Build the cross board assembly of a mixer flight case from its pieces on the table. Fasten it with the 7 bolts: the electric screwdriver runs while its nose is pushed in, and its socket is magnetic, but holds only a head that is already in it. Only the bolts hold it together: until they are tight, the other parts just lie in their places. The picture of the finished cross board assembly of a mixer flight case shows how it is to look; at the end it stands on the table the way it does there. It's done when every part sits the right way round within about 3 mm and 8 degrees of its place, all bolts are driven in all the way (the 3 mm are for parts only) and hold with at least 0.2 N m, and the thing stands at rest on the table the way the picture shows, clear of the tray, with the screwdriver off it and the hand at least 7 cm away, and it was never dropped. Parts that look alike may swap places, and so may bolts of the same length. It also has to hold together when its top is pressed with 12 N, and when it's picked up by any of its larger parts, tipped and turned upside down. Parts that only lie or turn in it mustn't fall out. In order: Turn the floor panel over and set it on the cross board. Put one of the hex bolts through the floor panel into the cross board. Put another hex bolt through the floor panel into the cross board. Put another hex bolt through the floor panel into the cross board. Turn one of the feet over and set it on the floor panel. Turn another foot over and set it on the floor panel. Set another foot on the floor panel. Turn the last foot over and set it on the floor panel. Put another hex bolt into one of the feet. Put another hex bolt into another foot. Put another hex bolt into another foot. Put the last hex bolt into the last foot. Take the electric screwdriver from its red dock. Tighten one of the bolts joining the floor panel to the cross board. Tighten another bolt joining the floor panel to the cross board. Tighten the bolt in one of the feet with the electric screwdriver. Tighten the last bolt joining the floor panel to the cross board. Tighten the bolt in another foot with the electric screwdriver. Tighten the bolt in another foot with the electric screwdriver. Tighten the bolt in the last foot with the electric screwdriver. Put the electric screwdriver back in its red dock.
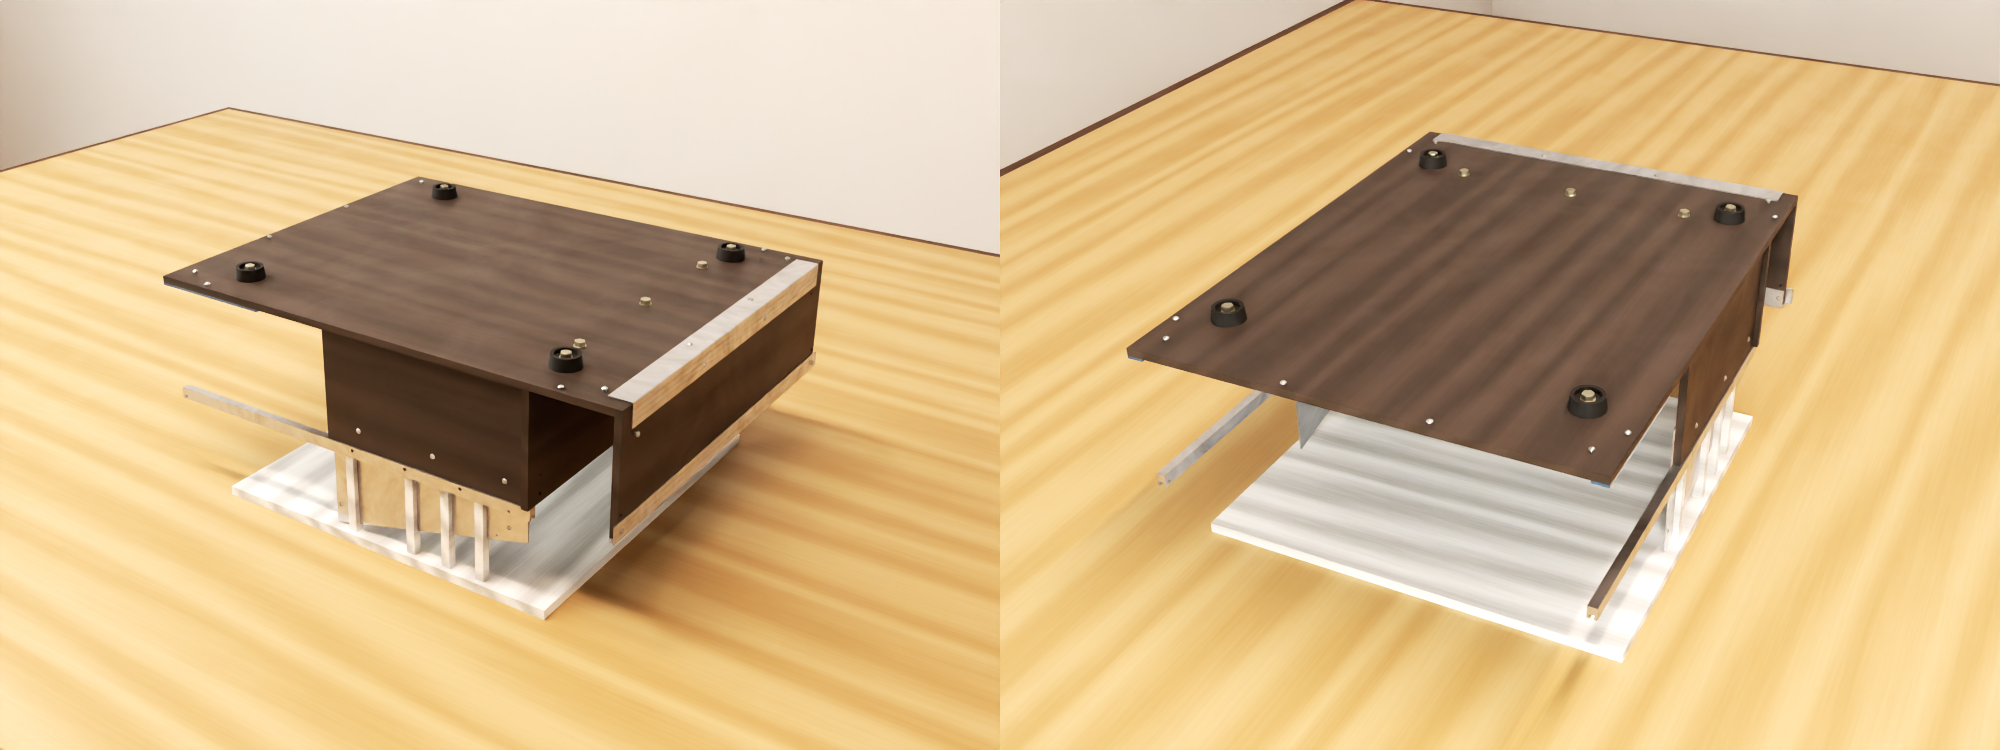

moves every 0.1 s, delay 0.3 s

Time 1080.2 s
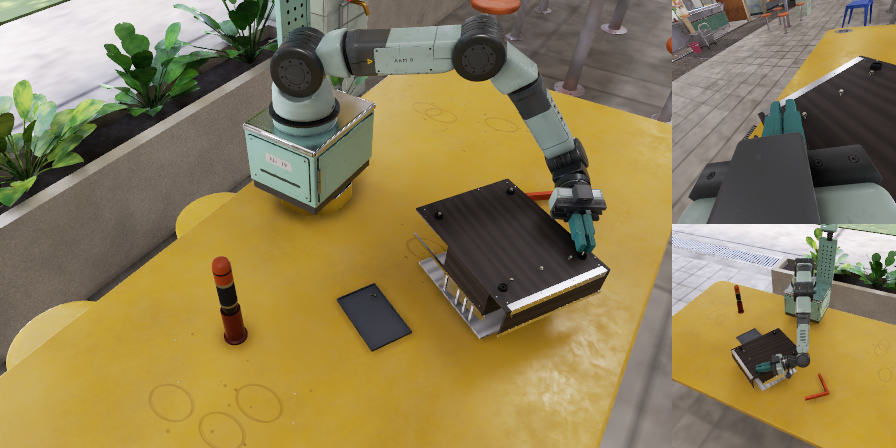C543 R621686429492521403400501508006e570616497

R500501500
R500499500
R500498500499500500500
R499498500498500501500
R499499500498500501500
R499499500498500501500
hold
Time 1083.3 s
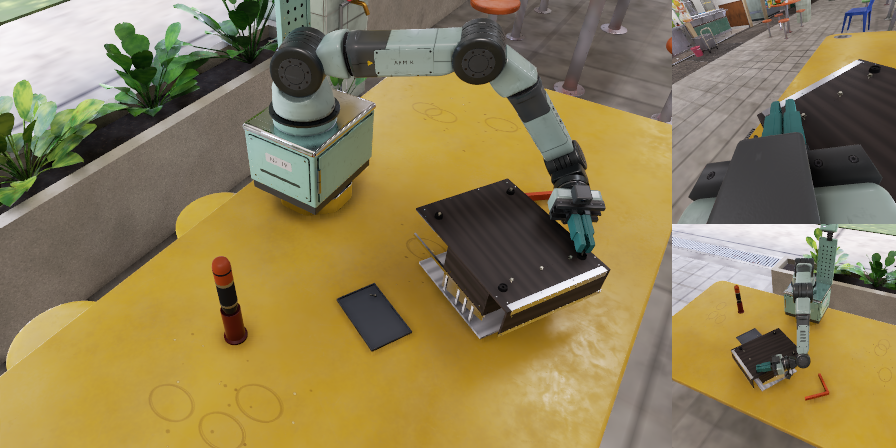C543 R621686429492518402400500508006e570617496

hold
hold
R500502500
hold
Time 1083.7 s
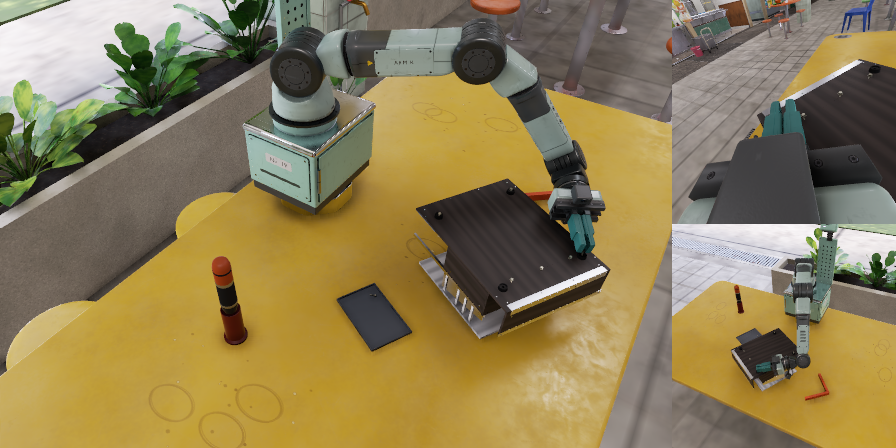C543 R621686429492518402400500508006e570617496

hold
hold
hold
hold
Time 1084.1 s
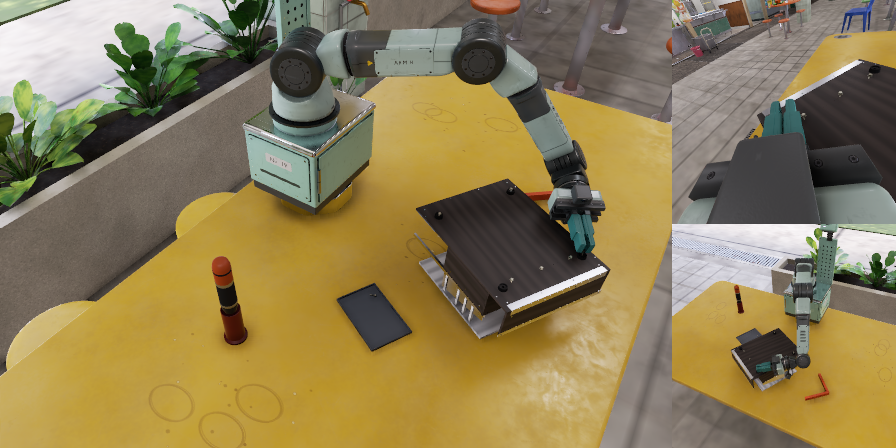C543 R621686429492518402400500508006e570617496

hold
hold
hold
hold
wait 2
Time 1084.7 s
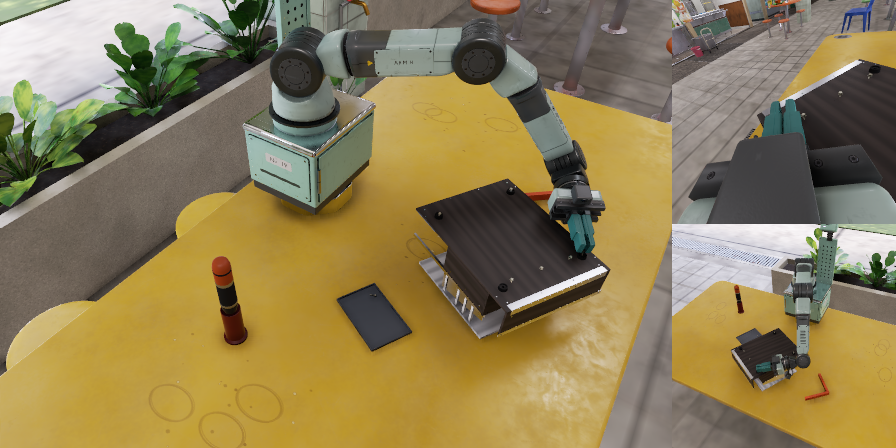C543 R621686429492518402400500508006e570617496

hold
hold
hold
hold
hold
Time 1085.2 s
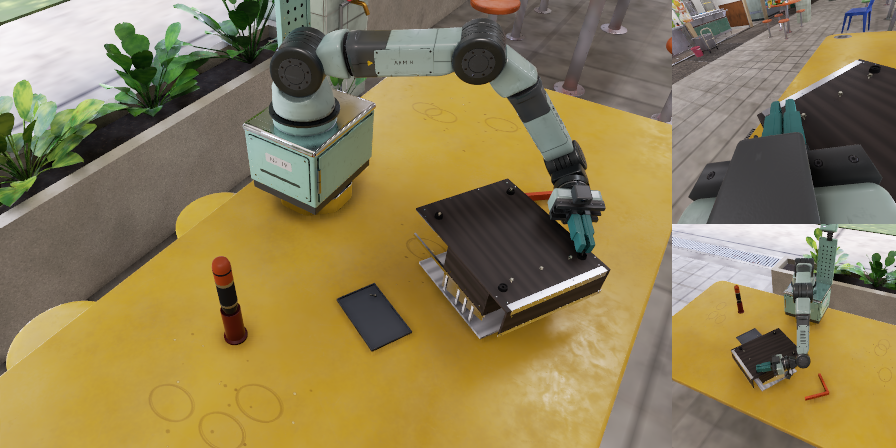C543 R621686429492518402400500508006e570617496

hold
hold
hold
hold
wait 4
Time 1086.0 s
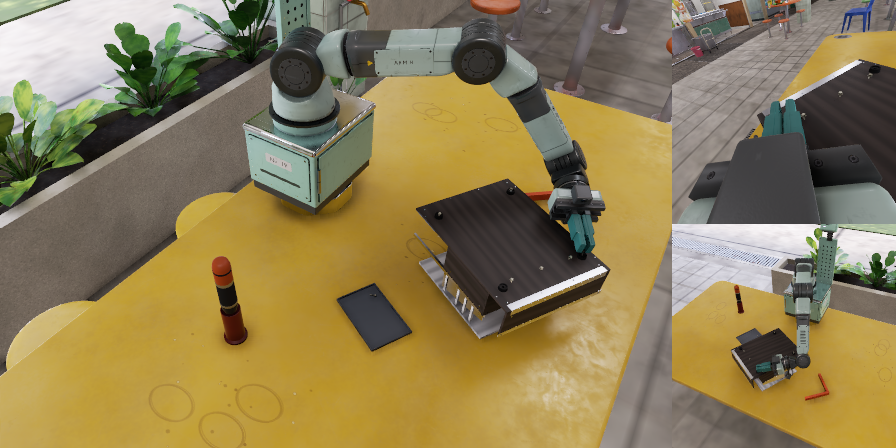C543 R621686429492518402400500508006e570617496

R500500500
R500498500500500500500
hold
R500499501501500500500
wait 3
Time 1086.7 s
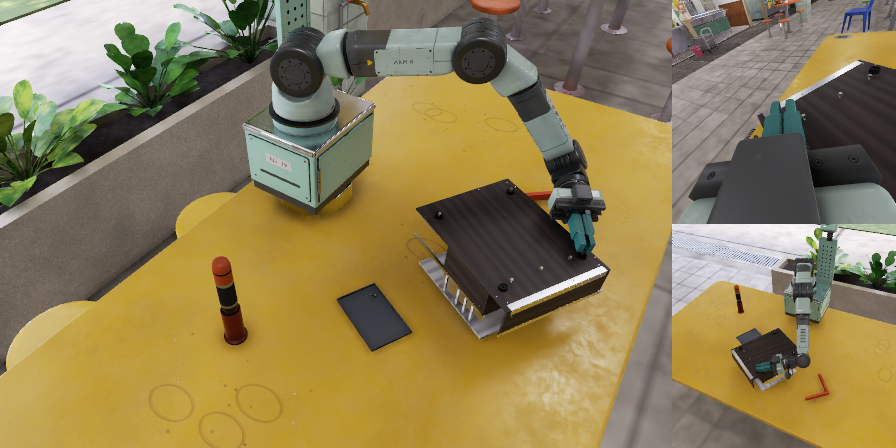C543 R621686429492518402400500508006e570617496

R500501500
R500502500
R500502500
R500501500
hold
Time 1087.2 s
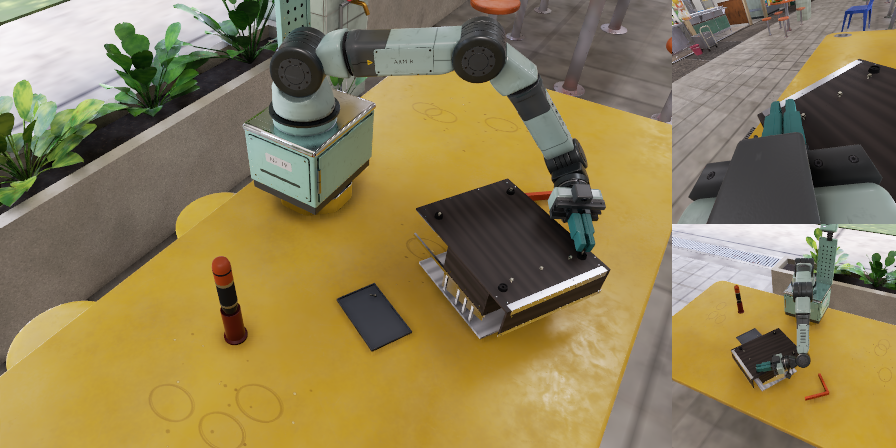C543 R621686429492519402400500508006e570616496

hold
hold
hold
hold
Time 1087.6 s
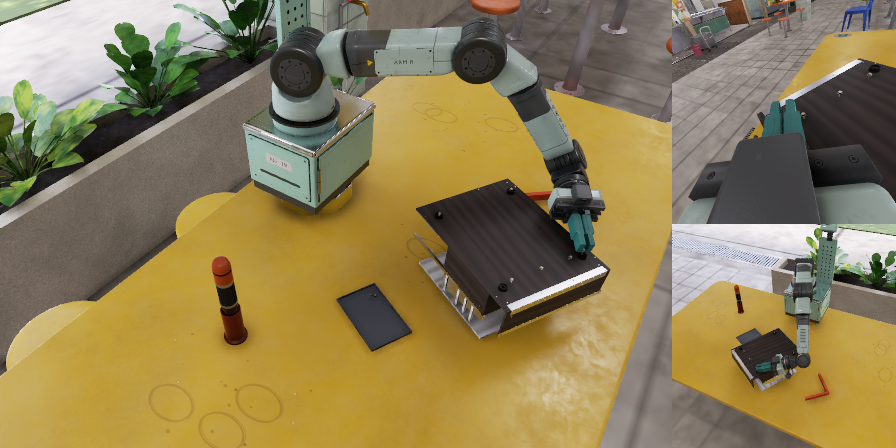C543 R621686429492519402400500508006e570617496

hold
hold
hold
hold
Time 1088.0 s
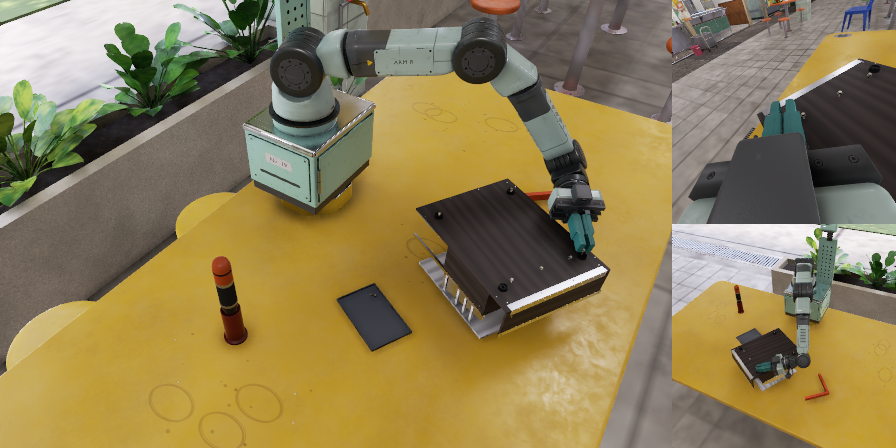C543 R621686429492519402400500508006e570617496

hold
hold
hold
hold
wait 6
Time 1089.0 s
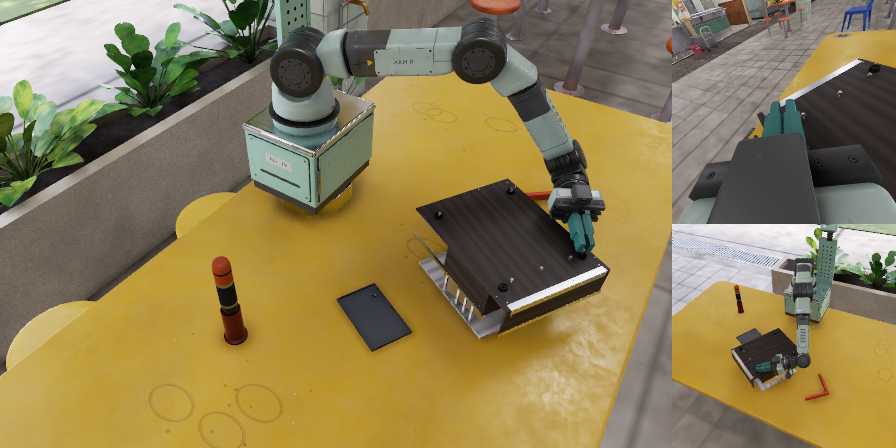C543 R621686429492519402400500508006e570617496

hold
hold
R500502500
hold
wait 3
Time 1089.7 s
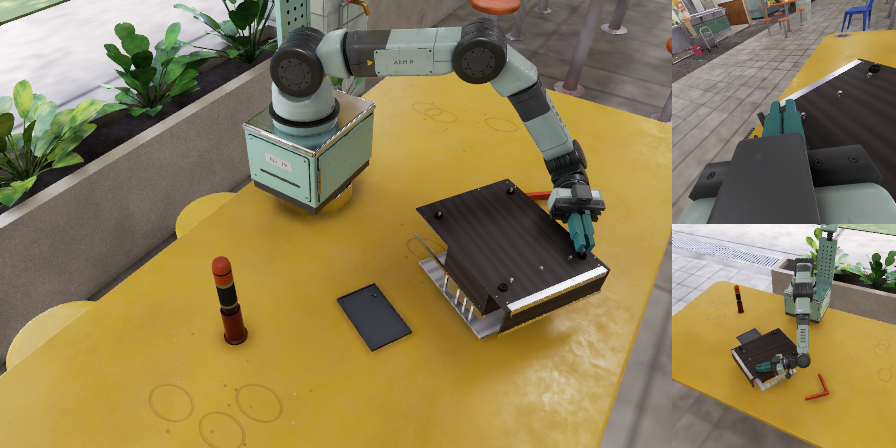C543 R621686429492519402400500508006e570617496

hold
hold
hold
Re499502496
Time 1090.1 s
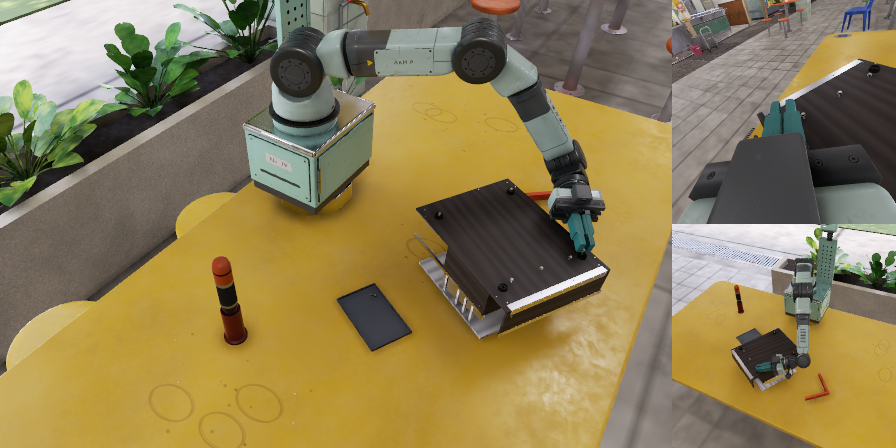C543 R621686429492519402400500508006e570617496

hold
hold
hold
hold
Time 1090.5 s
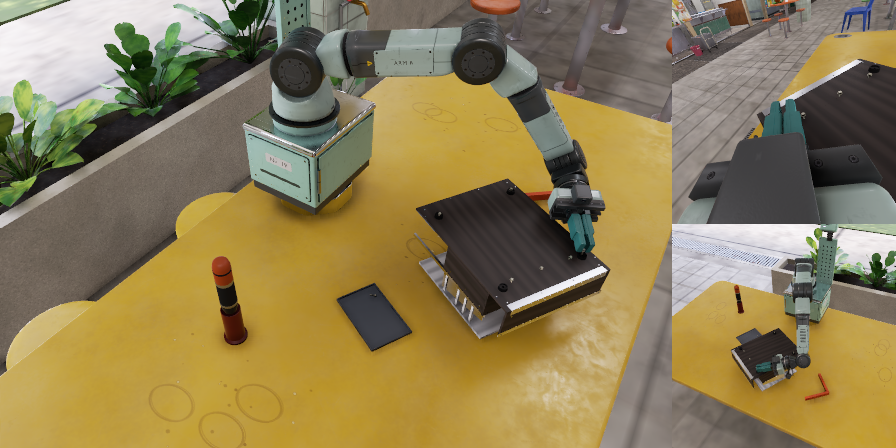C543 R621686429492519402400500508006e570617496

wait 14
R500501500
R500499500500500500500
R500498500500500499500
R500498500501500498500
R500499500502500497500
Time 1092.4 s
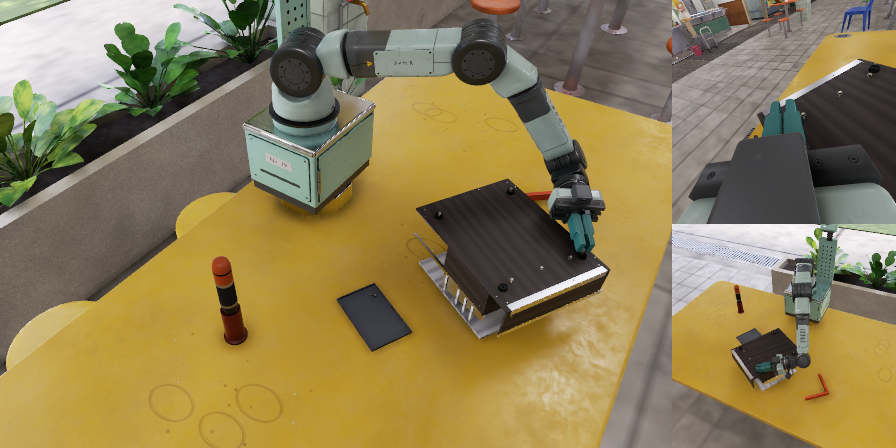C543 R621686429492519402400500508006e569617496

R500500500502500497500
hold
R500501499
R500502500
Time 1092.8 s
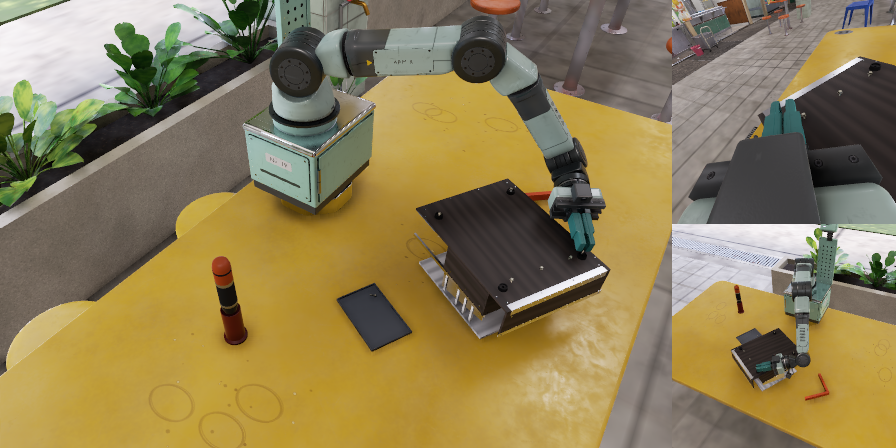C543 R621686430493521402400502508006e569615495

R500502500
R500502500
hold
hold
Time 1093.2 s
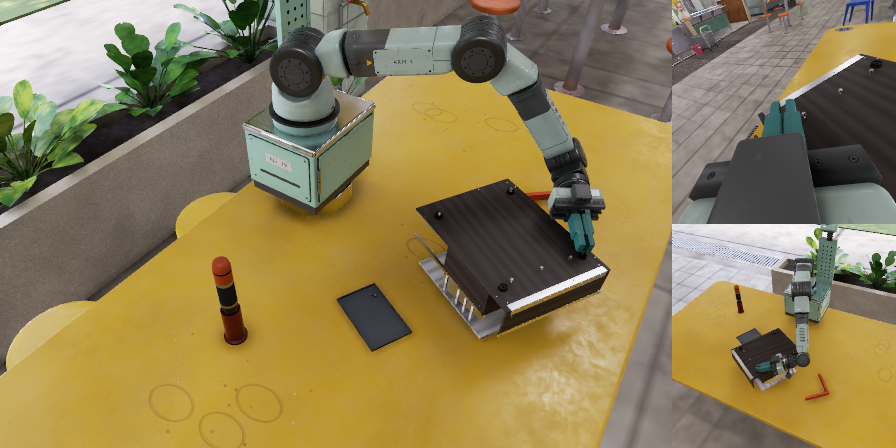C543 R621686429493521403400503508006e569615495

hold
hold
hold
hold
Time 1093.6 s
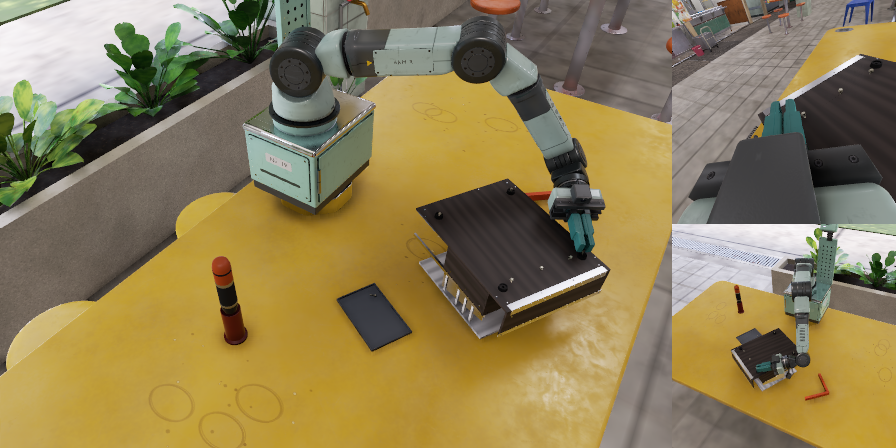C543 R621686429493521402400503508006e569616495

hold
hold
hold
hold
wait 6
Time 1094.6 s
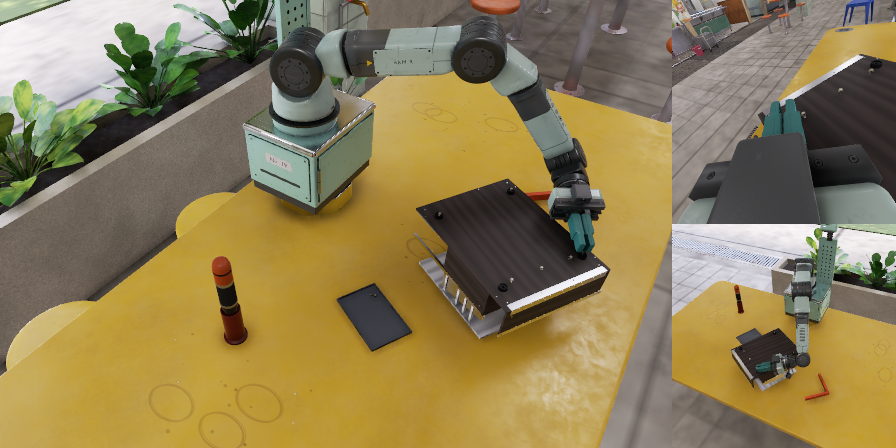C543 R621686429493521402400503508006e569616495

hold
hold
hold
hold
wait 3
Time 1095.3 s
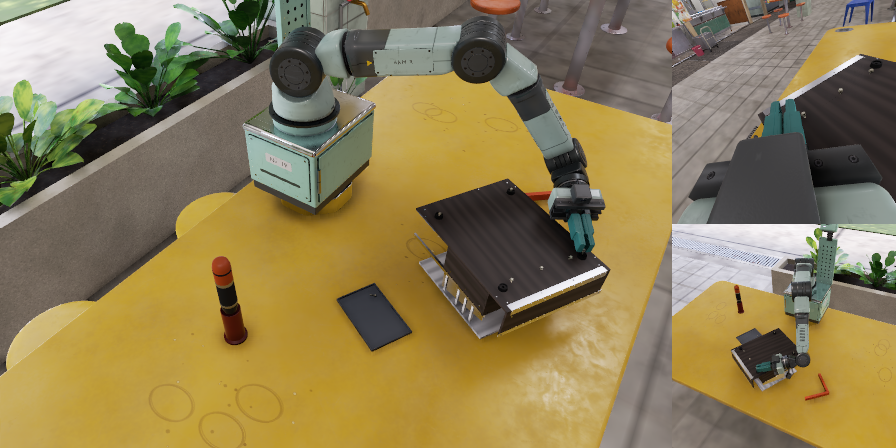C543 R621686429493521402400503508006e569616495

hold
hold
hold
R500503500
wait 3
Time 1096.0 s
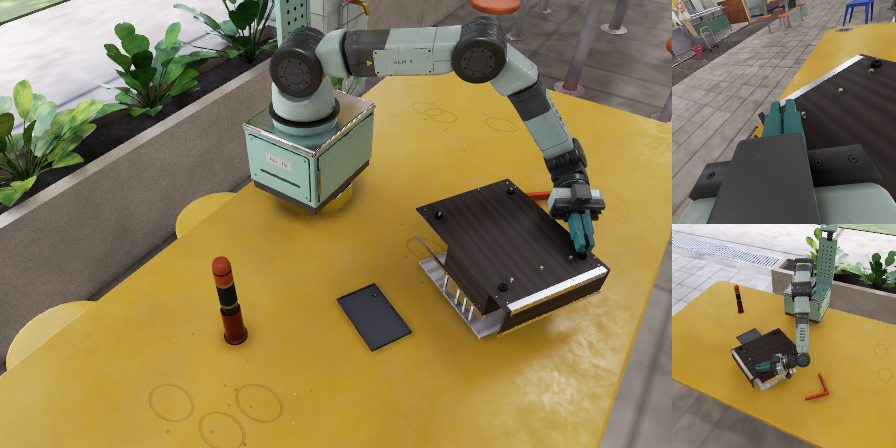C543 R621686429493521402400503508006e569616495

hold
hold
hold
hold
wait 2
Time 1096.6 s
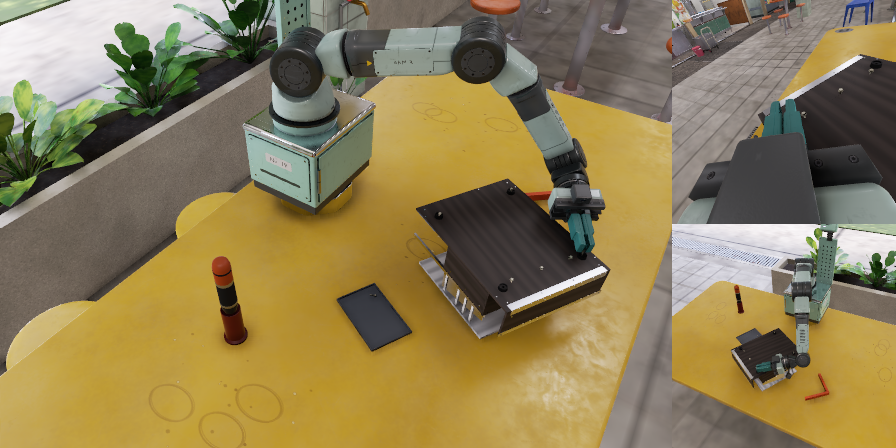C543 R621686429493521402400503508006e569616495

hold
hold
hold
hold
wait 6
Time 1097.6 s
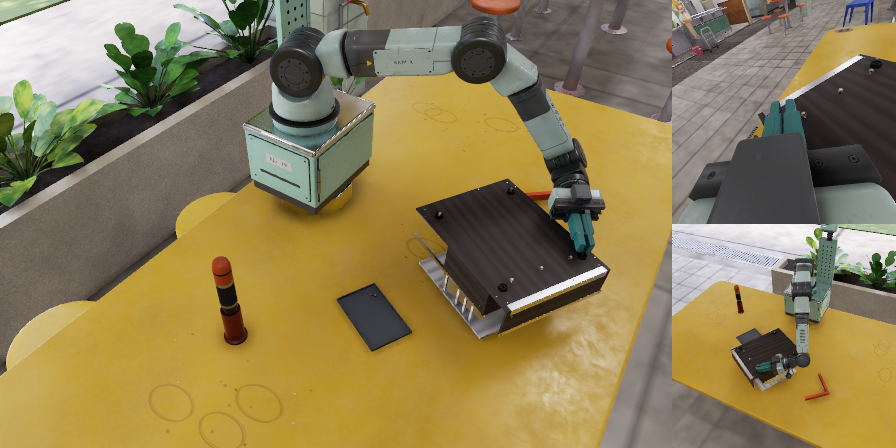C543 R621686429493521402400503508006e569616495

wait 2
R500502500
R500500500
R500498500500500500500
R500498500498500500500
R501498500496500500500
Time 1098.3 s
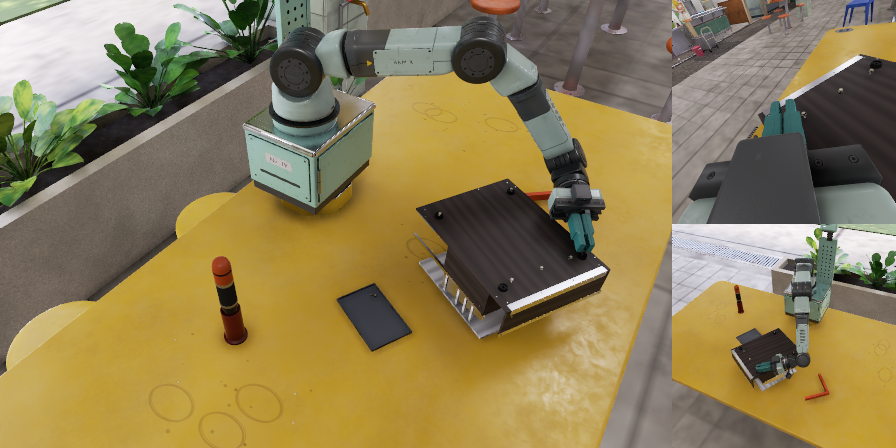C543 R621686429493521402400503508006e569616495

hold
R501500500498500500500
R500501500
R500502500499500500500
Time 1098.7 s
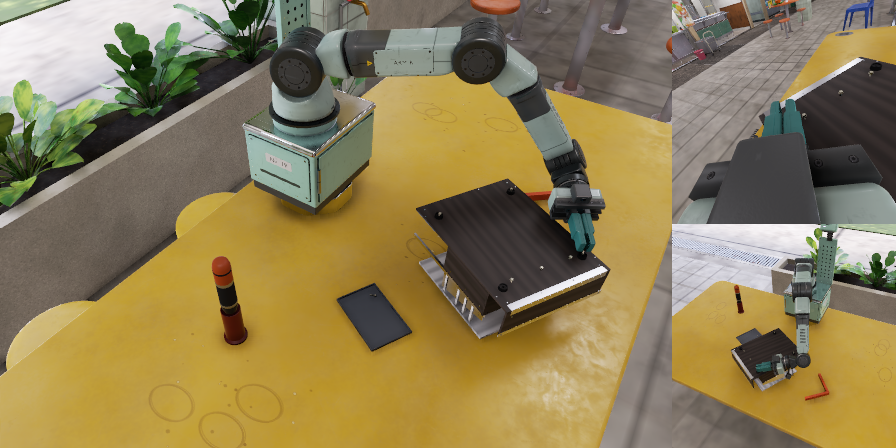C543 R621686429493518402400504508006e569616496

R500502500
R500502500
hold
hold
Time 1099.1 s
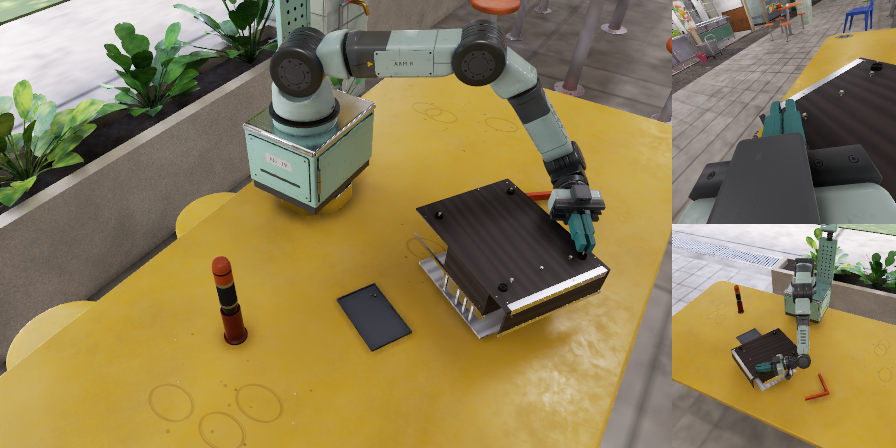C543 R621686429493516402400504508006e570618496

hold
hold
hold
hold
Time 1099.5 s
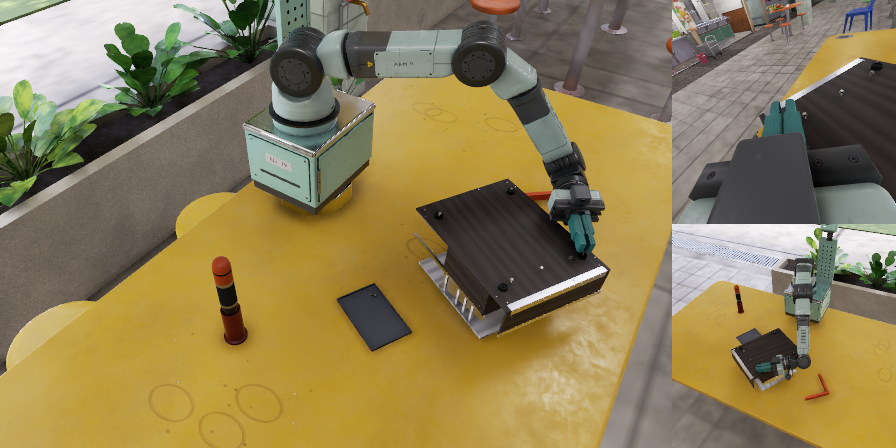C543 R621686429493516402400504508006e570618496

hold
hold
hold
hold
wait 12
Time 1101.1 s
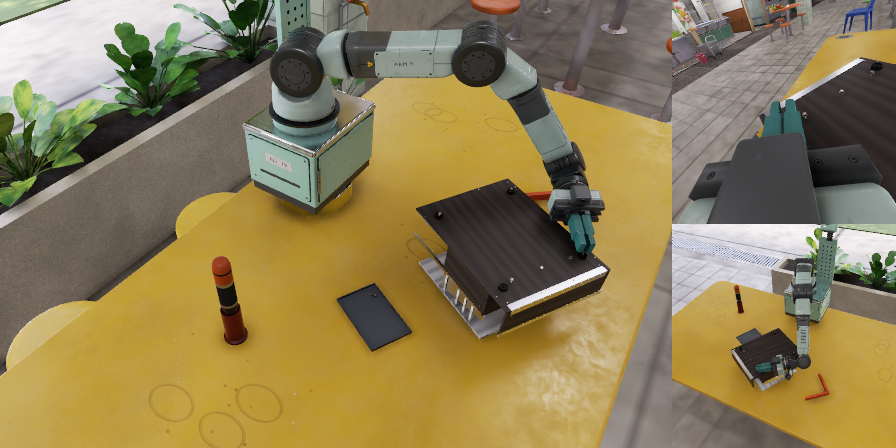C543 R621686429493516402400504508006e570618496

R500502500
hold
hold
hold
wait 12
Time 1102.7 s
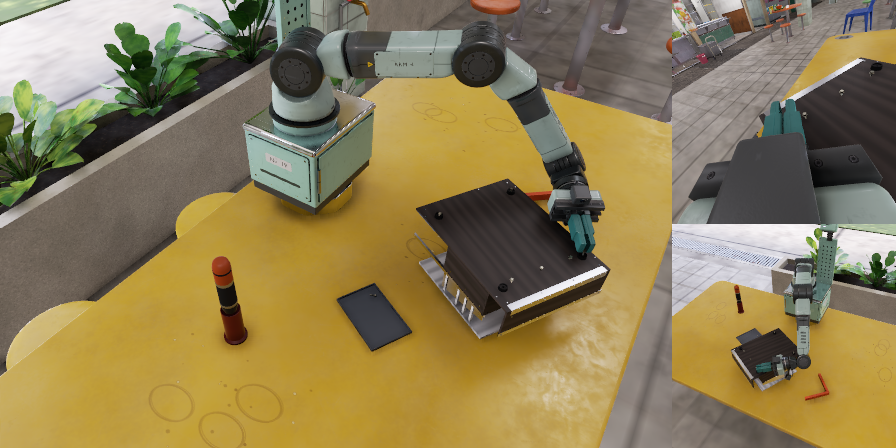C543 R621686429493516401400504508006e570618496

hold
hold
hold
hold
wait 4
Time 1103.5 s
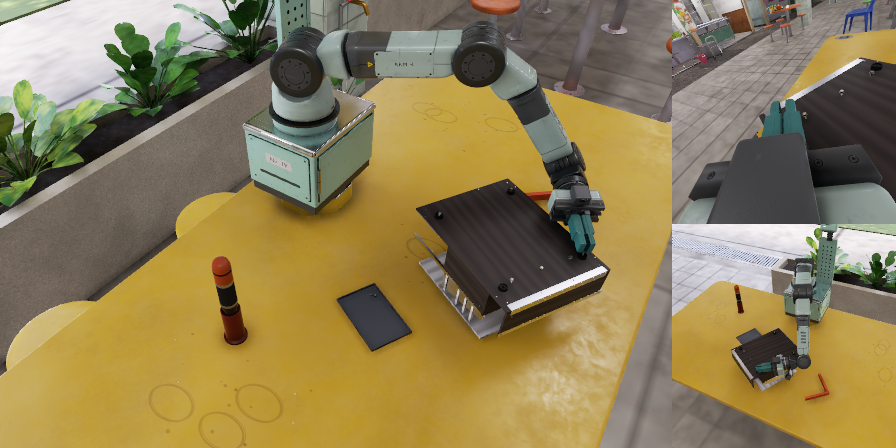C543 R621686429493516401400504508006e570618496

hold
R500500500
R500498500500500500500
R499498500500500501500
R499498500501500502500
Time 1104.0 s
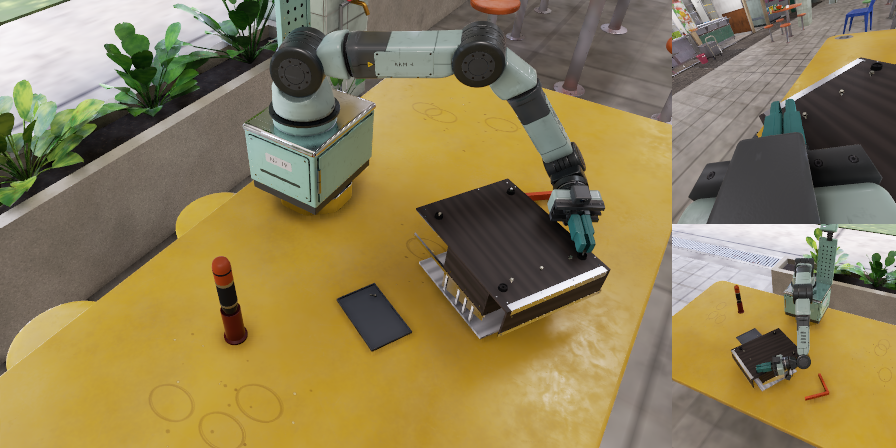C543 R621686429493516401400504508006e570618496

R499499500501500502500
R499500500500500502500
R499501500
R500502500
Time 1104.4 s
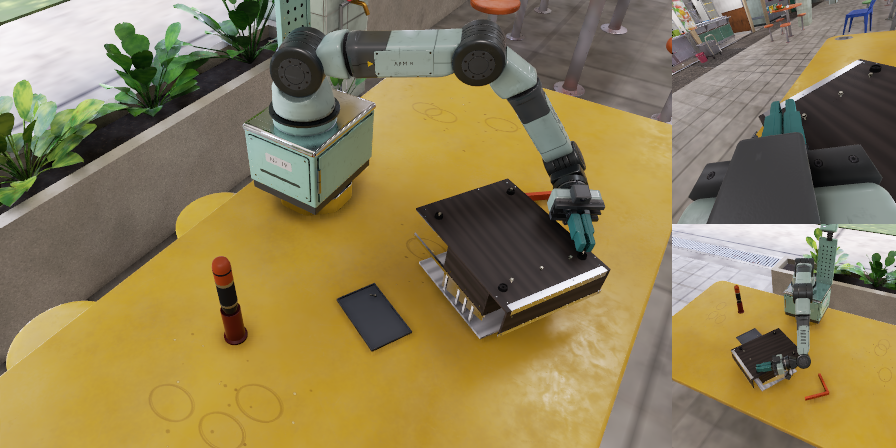C543 R621686429493516402400502508006e570617496

R500502500
R500502500
R500501500
hold
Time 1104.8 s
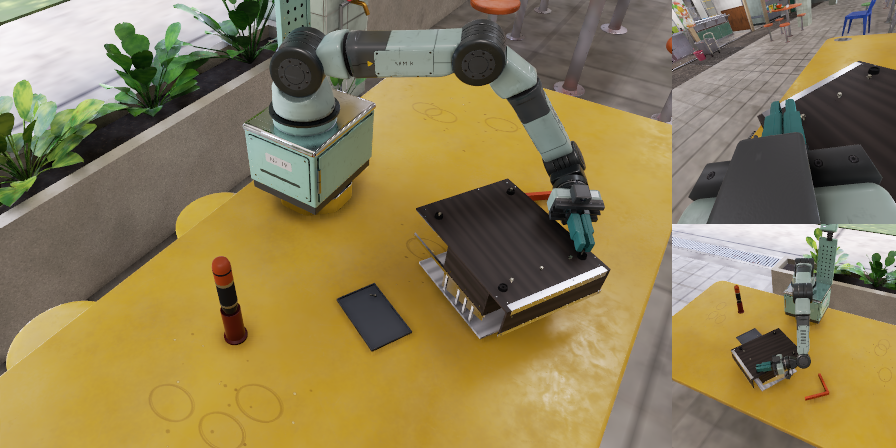C543 R621686429492516402400501508006e570618496

hold
hold
hold
hold
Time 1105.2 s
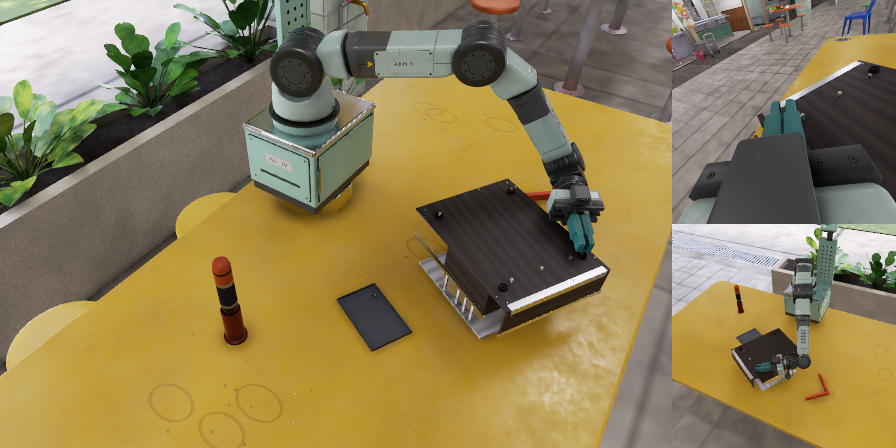C543 R621686429492516402400501508006e570618496

Re499500495
hold
hold
hold
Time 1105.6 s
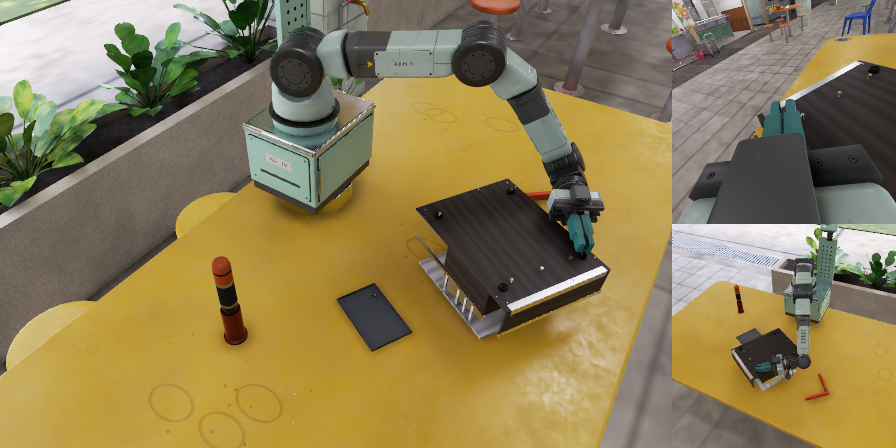C543 R621686429492516402400501508006e570618496

hold
hold
hold
hold
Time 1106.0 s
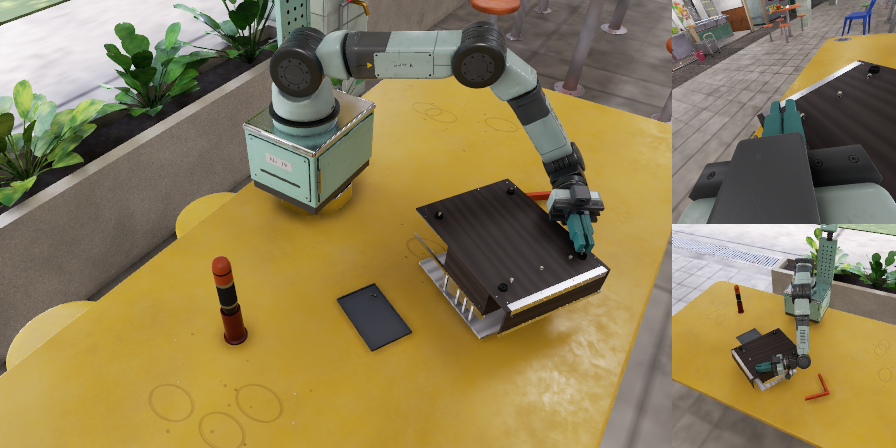C543 R621686430492516402400501508006e570618495

hold
hold
hold
hold
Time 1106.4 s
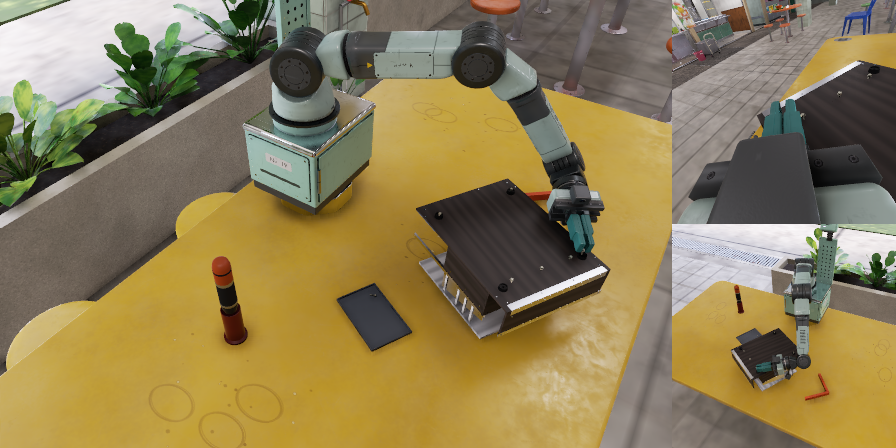C543 R621686430492516402400501508006e570618495

hold
hold
hold
hold
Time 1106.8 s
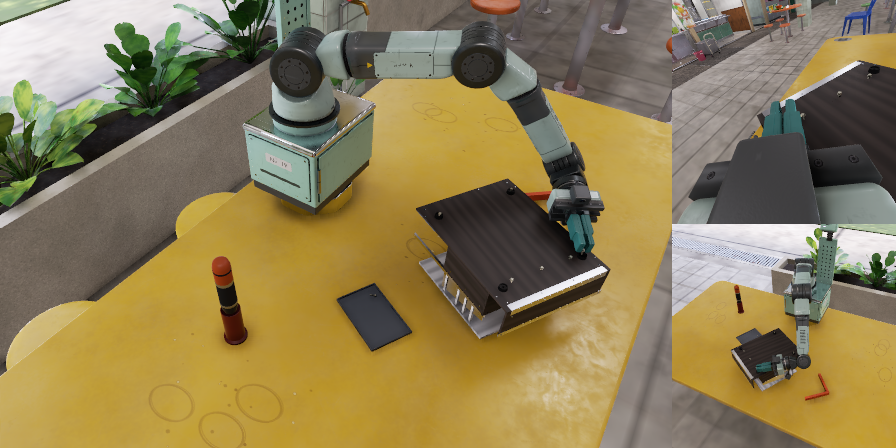C543 R621686430492516402400501508006e570618495

hold
R500502500
hold
hold
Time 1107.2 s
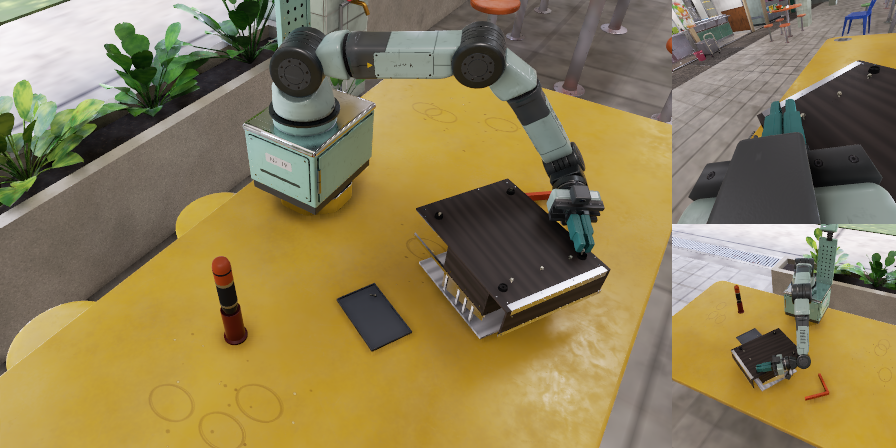C543 R621686430492516402400501508006e570618495

hold
hold
hold
hold
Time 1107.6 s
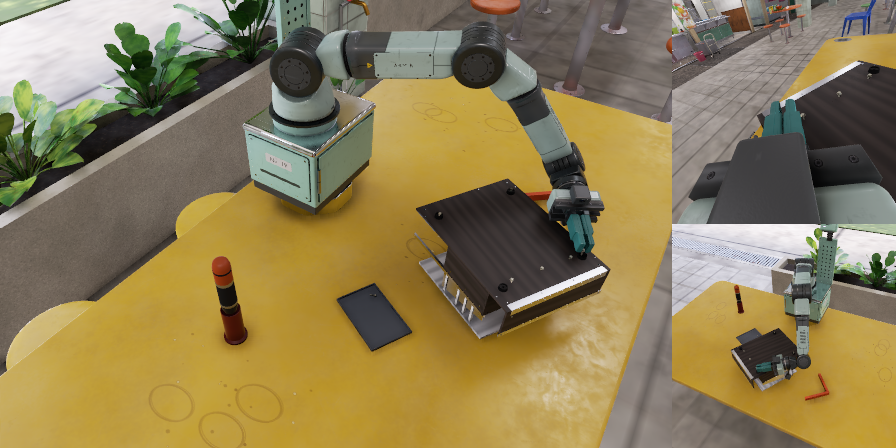C543 R621686430492515401400501508006e570618495

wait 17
R500501500
R500499500
R500498500499500499500
R500498500497500499500
R500499500497500498500
R500499500497500497500
R500500500
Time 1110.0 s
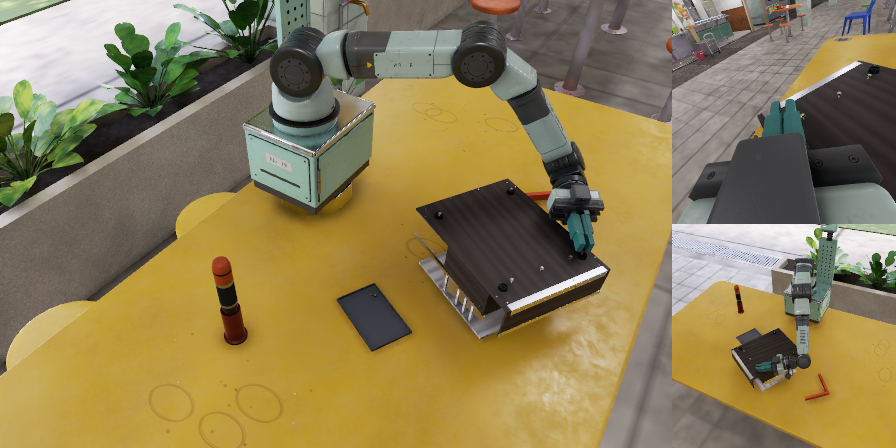C543 R621686430492515401400501508006e570618495

R500501500
R500502500
R500502500
R500502500
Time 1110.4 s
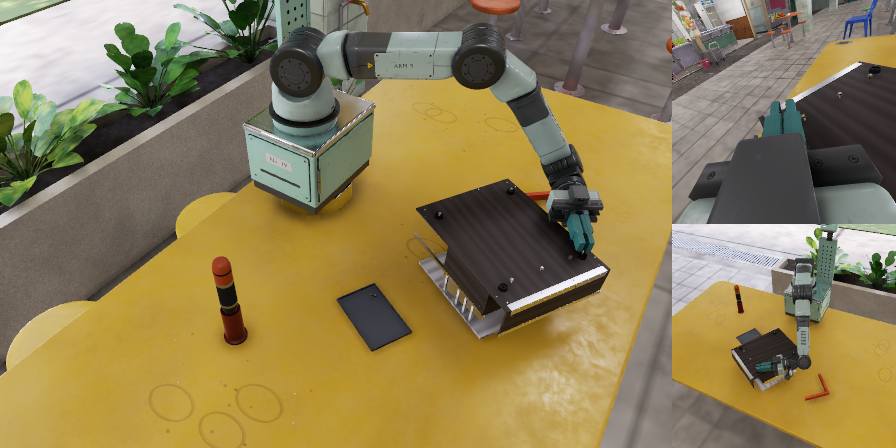C543 R621686430493512401400504508006e570619496

hold
hold
hold
hold
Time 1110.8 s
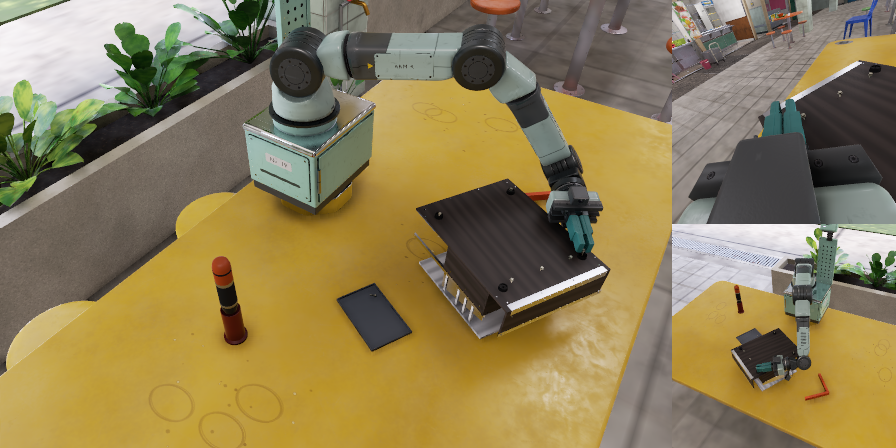C543 R621686430493512401400504508006e570620496

hold
hold
hold
hold
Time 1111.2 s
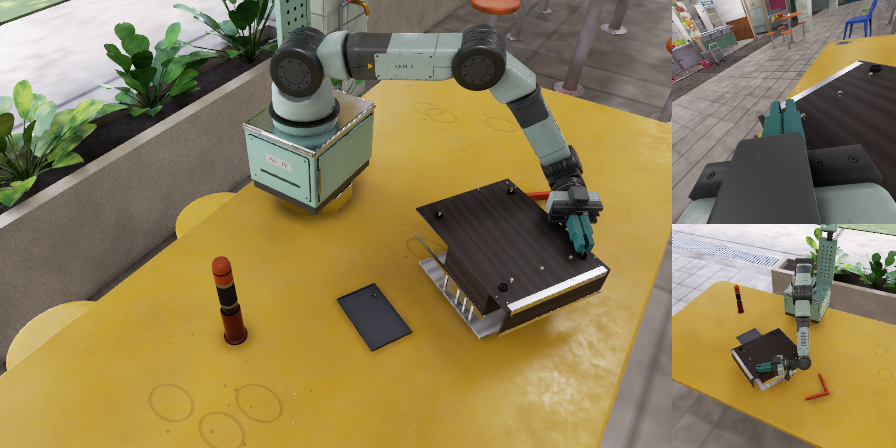C543 R621686430493511401400504508006e570620496

hold
hold
hold
hold
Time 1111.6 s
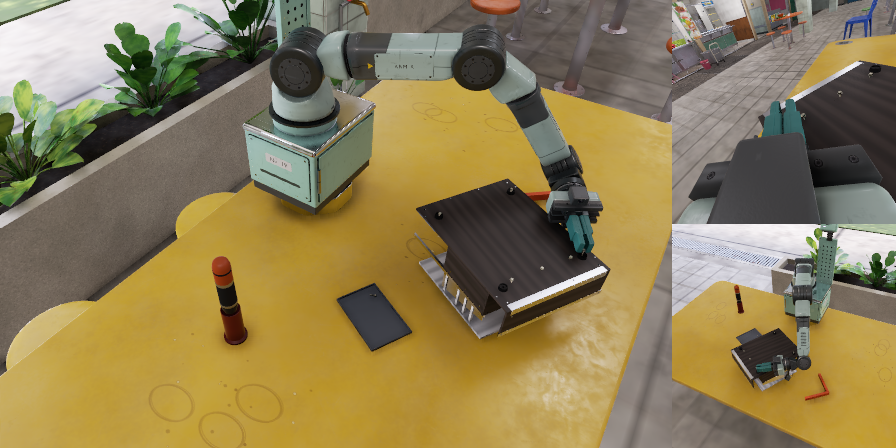C543 R621686430493511401400504508006e570620496

hold
hold
hold
hold
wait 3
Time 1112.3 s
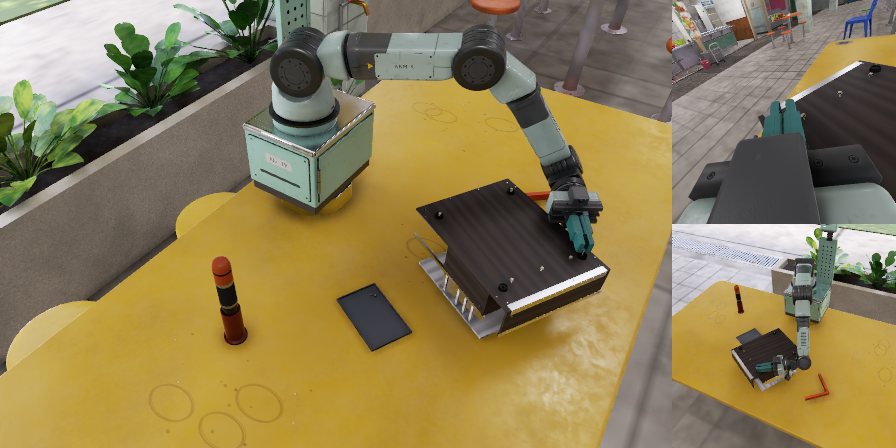C543 R621686430493511401400504508006e570620496

hold
hold
hold
R500502500
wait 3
